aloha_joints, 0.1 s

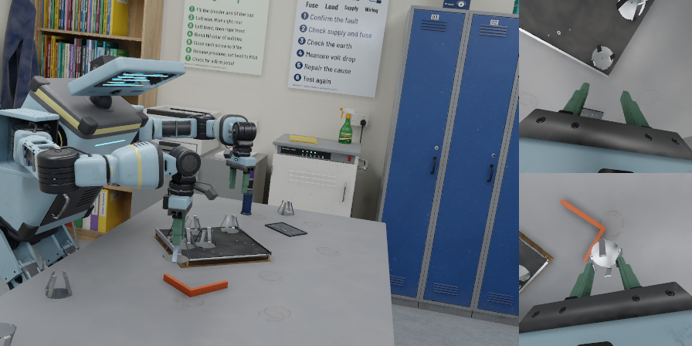R joints 118 44 -83 94 -91 96 33, 551 -247 161, 1 0 -100, 28 -96 1, 43. L joints 122 60 -85 104 -87 96 -74, 501 334 182, 0 0 -100, -88 48 1, 58. Torso joints 374. Base. Camera 1172 -1568 649, -29 94 -20, 94 32 11
[2.122, 1.041, -1.484, 1.812, -1.525, 1.679, -1.297, 0.52, 2.052, 0.765, -1.454, 1.638, -1.591, 1.671, 0.582, 0.39, 0.374, 0.000, 0.000, 0.000]

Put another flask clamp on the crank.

[2.129, 1.042, -1.480, 1.813, -1.522, 1.685, -1.297, 0.52, 2.064, 0.661, -1.466, 1.636, -1.583, 1.665, 0.465, 0.30, 0.371, 0.000, 0.000, 0.000]
